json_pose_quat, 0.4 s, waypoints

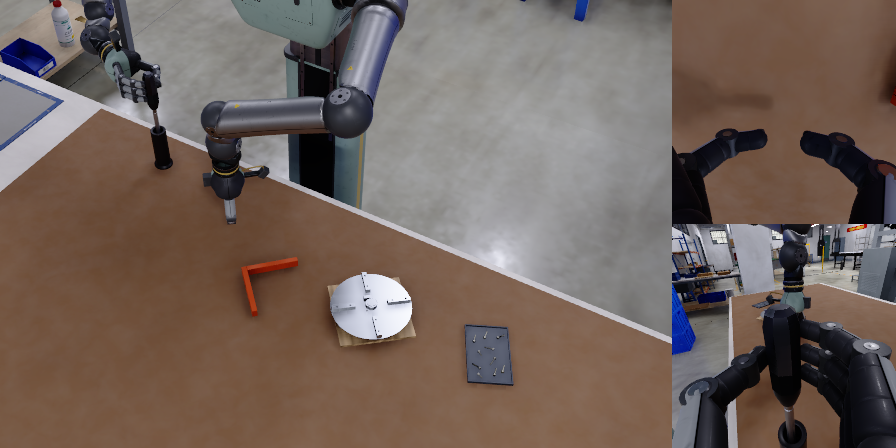R 316 -256 247, 30 95 -6, 95 -30 0, 23, tips 0 -21 144, 23 20 146, 0 20 146, -23 20 147. L 434 48 82, -7 -6 -100, 77 63 -9, 26, tips 0 22 129, 23 -103 129, 0 -21 130, -23 -101 131. Base. Camera 1502 897 1477, -60 -32 -73, -49 87 2
{"right": {"position": [0.316, -0.256, 0.247], "rotation": [0.407, -0.587, -0.428, -0.554], "gripper": 0.023, "thumb": [0.000, -0.021, 0.144], "index": [0.023, 0.020, 0.146], "middle": [0.000, 0.020, 0.146], "ring": [-0.023, 0.020, 0.147]}, "left": {"position": [0.434, 0.048, 0.082], "rotation": [0.019, -0.431, -0.901, 0.043], "gripper": 0.026, "thumb": [0.000, 0.022, 0.129], "index": [0.023, -0.103, 0.129], "middle": [0.000, -0.021, 0.130], "ring": [-0.023, -0.101, 0.131]}, "base": [0.000, 0.000, 0.000]}

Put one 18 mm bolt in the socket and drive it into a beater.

{"right": {"position": [0.318, -0.257, 0.292], "rotation": [0.408, -0.586, -0.427, -0.555], "gripper": 0.008, "thumb": [0.000, 0.005, 0.132], "index": [0.023, 0.005, 0.141], "middle": [0.000, 0.006, 0.142], "ring": [-0.023, 0.003, 0.141]}, "left": {"thumb": [0.000, 0.023, 0.129], "index": [0.023, -0.102, 0.129], "ring": [-0.023, -0.104, 0.128]}}
